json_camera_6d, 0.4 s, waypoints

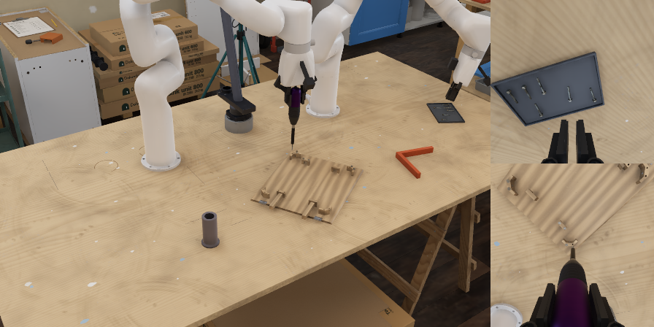R 150 -202 1718, 1 84 54, -95 18 -27, 35. L 741 -251 2041, -26 83 50, -25 44 -86, 8. Camera 983, 0 -84 -54
{"right": {"position": [0.150, -0.202, 1.718], "rotation": [0.324, 0.511, -0.796, -0.946, 0.183, -0.268], "gripper": 0.035}, "left": {"position": [0.741, -0.251, 2.041], "rotation": [0.933, 0.347, -0.091, -0.248, 0.441, -0.862], "gripper": 0.008}}

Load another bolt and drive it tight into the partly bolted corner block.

{"right": {"position": [0.150, -0.203, 1.717], "rotation": [0.322, 0.510, -0.798, -0.947, 0.181, -0.266], "gripper": 0.000}, "left": {"position": [0.754, -0.261, 2.099], "rotation": [0.962, 0.267, 0.054, -0.102, 0.537, -0.837], "gripper": 0.009}}
